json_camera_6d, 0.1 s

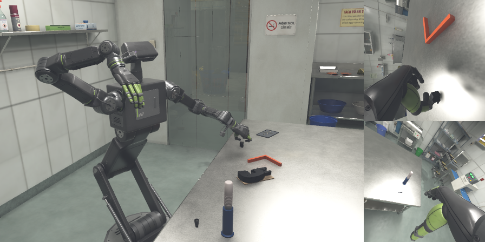R -193 -73 1179, 2 96 29, 71 19 -67, 96, tips 15 -12 123, 21 106 124, 4 106 125, -13 107 122, -28 104 102. L 385 125 1904, 24 61 76, -90 -16 41, 15, tips 17 -26 106, 18 -68 107, 7 -43 75, -10 -40 66, -21 -39 60. Base. Camera 749, -2 -95 -30
{"right": {"position": [-0.193, -0.073, 1.179], "rotation": [0.701, -0.224, 0.677, 0.713, 0.192, -0.674], "gripper": 0.096, "thumb": [0.015, -0.012, 0.123], "index": [0.021, 0.106, 0.124], "middle": [0.004, 0.106, 0.125], "ring": [-0.013, 0.107, 0.122], "little": [-0.028, 0.104, 0.102]}, "left": {"position": [0.385, 0.125, 1.904], "rotation": [-0.371, 0.779, -0.506, -0.897, -0.160, 0.412], "gripper": 0.015, "thumb": [0.017, -0.026, 0.106], "index": [0.018, -0.068, 0.107], "middle": [0.007, -0.043, 0.075], "ring": [-0.010, -0.040, 0.066], "little": [-0.021, -0.039, 0.060]}, "base": [0.000, 0.000, 0.000]}

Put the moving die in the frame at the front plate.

{"right": {"position": [-0.193, -0.073, 1.180], "rotation": [0.701, -0.224, 0.677, 0.713, 0.193, -0.674], "gripper": 0.096, "thumb": [0.015, -0.012, 0.123], "index": [0.021, 0.106, 0.124], "middle": [0.004, 0.106, 0.125], "ring": [-0.013, 0.107, 0.122], "little": [-0.028, 0.104, 0.102]}, "left": {"position": [0.378, 0.127, 1.905], "rotation": [-0.266, 0.858, -0.440, -0.929, -0.107, 0.354], "gripper": 0.015, "thumb": [0.017, -0.026, 0.106], "index": [0.017, -0.068, 0.107], "middle": [0.007, -0.043, 0.075], "ring": [-0.010, -0.040, 0.066], "little": [-0.021, -0.039, 0.059]}, "base": [0.000, 0.000, 0.000]}
